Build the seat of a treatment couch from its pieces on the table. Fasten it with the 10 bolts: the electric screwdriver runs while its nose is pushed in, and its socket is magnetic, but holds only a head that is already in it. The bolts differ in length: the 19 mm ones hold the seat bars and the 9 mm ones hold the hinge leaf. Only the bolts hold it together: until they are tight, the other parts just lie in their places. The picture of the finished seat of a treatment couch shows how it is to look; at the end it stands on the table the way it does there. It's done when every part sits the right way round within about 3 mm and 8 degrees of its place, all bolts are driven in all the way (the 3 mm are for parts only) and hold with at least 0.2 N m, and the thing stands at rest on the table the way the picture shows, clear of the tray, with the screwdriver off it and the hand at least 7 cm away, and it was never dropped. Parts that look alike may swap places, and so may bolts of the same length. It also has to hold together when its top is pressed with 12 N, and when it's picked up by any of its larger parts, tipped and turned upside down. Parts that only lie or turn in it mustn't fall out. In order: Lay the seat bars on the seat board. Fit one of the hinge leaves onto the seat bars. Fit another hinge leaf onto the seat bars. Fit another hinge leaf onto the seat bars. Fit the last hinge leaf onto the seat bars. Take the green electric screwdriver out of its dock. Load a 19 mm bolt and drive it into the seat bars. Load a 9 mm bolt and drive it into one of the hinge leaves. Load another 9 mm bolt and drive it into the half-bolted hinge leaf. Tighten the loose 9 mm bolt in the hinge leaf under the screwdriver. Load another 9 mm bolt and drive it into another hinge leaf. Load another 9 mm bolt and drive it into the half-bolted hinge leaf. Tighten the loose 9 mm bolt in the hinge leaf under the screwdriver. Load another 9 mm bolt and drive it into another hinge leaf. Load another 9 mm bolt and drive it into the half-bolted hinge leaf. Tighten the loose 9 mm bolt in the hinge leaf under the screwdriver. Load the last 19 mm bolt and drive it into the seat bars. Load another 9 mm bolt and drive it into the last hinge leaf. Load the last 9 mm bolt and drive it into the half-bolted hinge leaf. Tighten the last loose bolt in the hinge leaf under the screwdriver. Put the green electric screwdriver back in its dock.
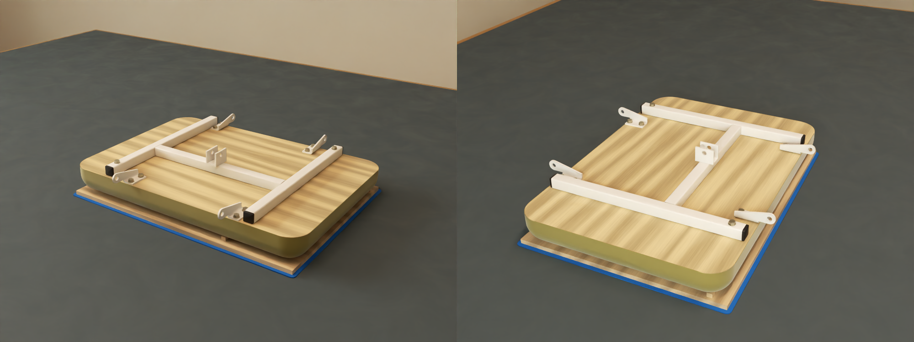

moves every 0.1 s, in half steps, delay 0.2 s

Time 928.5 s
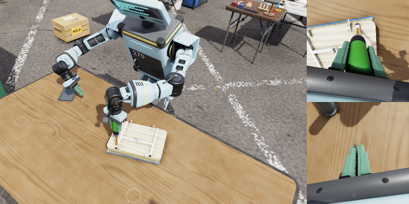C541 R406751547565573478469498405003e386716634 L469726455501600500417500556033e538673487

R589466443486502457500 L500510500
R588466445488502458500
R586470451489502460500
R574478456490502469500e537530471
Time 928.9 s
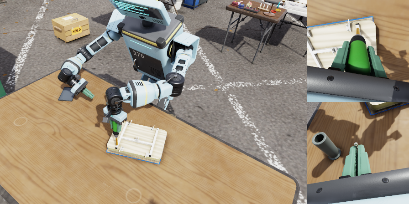C541 R424745537582549471468499405003e392723628 L469726455501600500417501556033e538673487

R559486467493502477500
R537494481495500487500
R519502491 L502510501
R506502496
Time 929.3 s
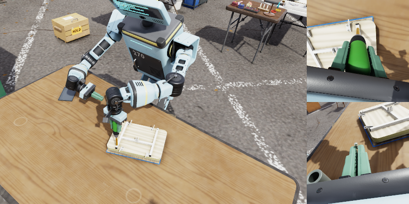C541 R441740527591524468467500406003e401731621 L469727455501600500417500556033e538673487

hold
hold
L501510498
hold
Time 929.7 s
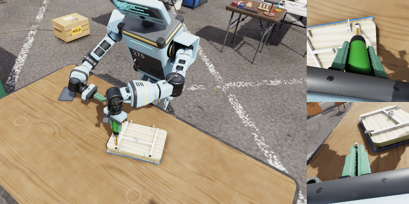C541 R443740527592524468467500406003e401731621 L469727455500600500417500556033e539673487

hold
L502510501
hold
hold
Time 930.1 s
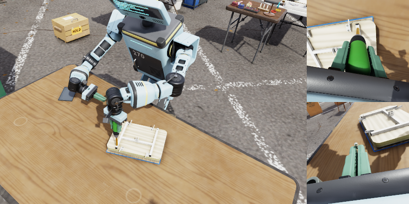C541 R443740527592524468467500406003e401731621 L469727455500600500417500556033e539673487

hold
hold
L500508500
hold
